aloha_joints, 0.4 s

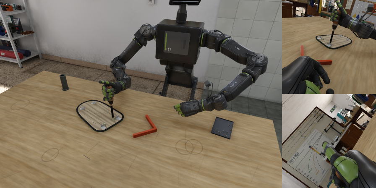R joints 30 37 -44 100 130 42 0, 630 -192 206, 81 57 12, 57 -82 10, 0, tips 66 95 80, 21 34 70, 5 30 61, -11 29 64, -29 44 74. L joints 80 51 -108 87 -19 46 140, 438 120 83, -51 -58 -64, -70 71 -7, 3, tips 18 -34 106, 18 -60 108, 6 -43 74, -10 -40 66, -21 -39 60. Torso joints 364. Base. Camera 1330 255 728, -78 -32 -54, -38 93 0
[1.399, 0.897, -1.886, 1.511, -0.339, 0.797, 2.437, 0.03, 0.018, -0.034, 0.106, 0.018, -0.060, 0.108, 0.006, -0.043, 0.074, -0.010, -0.040, 0.066, -0.021, -0.039, 0.060, 0.515, 0.639, -0.762, 1.738, 2.271, 0.733, -0.008, 0.00, 0.066, 0.095, 0.080, 0.021, 0.034, 0.070, 0.005, 0.030, 0.061, -0.011, 0.029, 0.064, -0.029, 0.044, 0.074, 0.364, 0.000, 0.000, 0.000]

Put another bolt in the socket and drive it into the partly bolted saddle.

[1.399, 0.898, -1.886, 1.512, -0.340, 0.797, 2.436, 0.03, 0.018, -0.034, 0.107, 0.018, -0.060, 0.108, 0.006, -0.043, 0.074, -0.010, -0.040, 0.066, -0.021, -0.039, 0.059, 0.518, 0.642, -0.760, 1.742, 2.281, 0.735, -0.012, 0.00, 0.064, 0.095, 0.081, 0.022, 0.035, 0.067, 0.005, 0.032, 0.058, -0.012, 0.032, 0.061, -0.029, 0.044, 0.072, 0.364, 0.000, 0.000, 0.000]
